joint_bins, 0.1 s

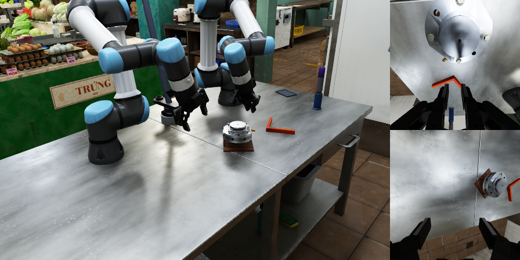R joints -9 -12 119 104 70 -9, 463 -264 231, -1 34 -94, 1 94 34, 85. L joints 35 14 102 102 109 124, 436 91 165, 0 40 -92, -100 5 2, 24. Camera 1184 -959 673, -65 62 -43, 70 71 -4

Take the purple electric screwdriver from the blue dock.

128 128 128 128 128 128 254 119 120 135 132 127 119 76
